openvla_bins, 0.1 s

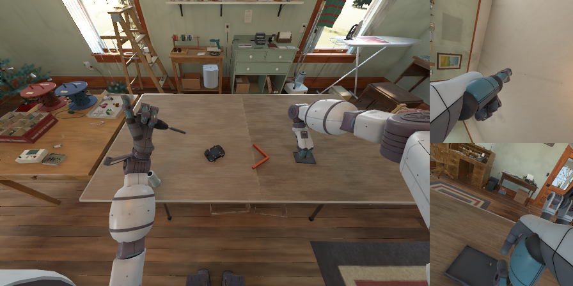R 502 69 832, 18 72 67, -9 69 -71, 3, tips 24 41 133, 27 75 135, 9 55 93. L -185 -81 422, 64 -23 -73, 4 96 -27, 0, tips 87 -116 98, 31 -58 101, 7 -53 93. Base. Head 0 50. Camera 1490, 0 -64 -77

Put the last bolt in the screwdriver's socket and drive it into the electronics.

128 130 130 127 127 127 6 128 128 128 128 128 128 128 128 128 128 128 128 128 128 128 0 128 128 128 128 128 128 128 128 128 128 128 128 128 128
